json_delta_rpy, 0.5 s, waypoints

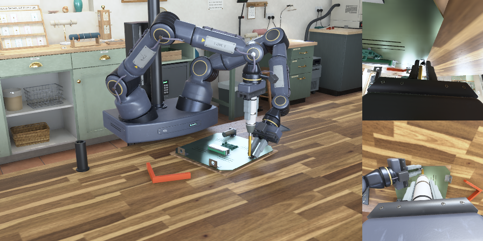R 511 90 187, 0 0 -100, 28 -96 0, 35. L 510 112 33, 16 -72 -67, 98 21 1, 17. Base. Camera 1546 -836 614, -81 50 -31, 53 85 -2

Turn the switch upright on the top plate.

{"right": {"position": {"x": 1.1, "y": 2.1, "z": -0.6}, "grip": 0.00}, "left": {"position": {"x": -0.1, "y": 0.0, "z": 0.1}, "rotation": {"roll": 0.1, "pitch": 0.0, "yaw": 0.0}}, "base": {"forward": 0.1, "left": -0.2, "turn_left": 0.0}}
